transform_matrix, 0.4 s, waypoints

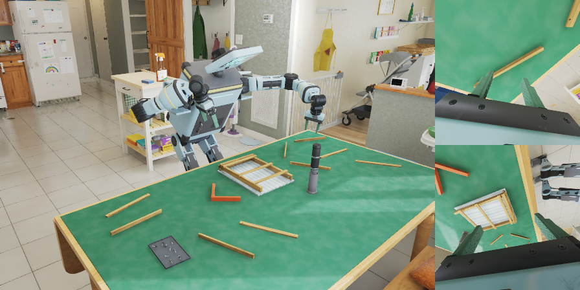R 441 -304 283, 6 34 -94, -98 18 0, 110. L 495 470 82, -20 10 -97, -91 -39 15, 59. Base. Camera 1703 -1288 804, -72 59 -37, 63 77 0
right matrix: -0.166 -0.984 0.058 0.441 -0.925 0.176 0.338 -0.304 -0.343 0.002 -0.939 0.283; gripper: 0.110
left matrix: 0.370 -0.907 -0.201 0.495 -0.914 -0.395 0.097 0.470 -0.167 0.148 -0.975 0.082; gripper: 0.059
base: 0.000 0.000 0.000

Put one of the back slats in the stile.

right matrix: -0.166 -0.984 0.059 0.441 -0.925 0.176 0.338 -0.304 -0.343 0.002 -0.939 0.283
left matrix: -0.240 -0.970 -0.035 0.486 -0.971 0.239 0.022 0.482 -0.013 0.040 -0.999 0.065; gripper: 0.038
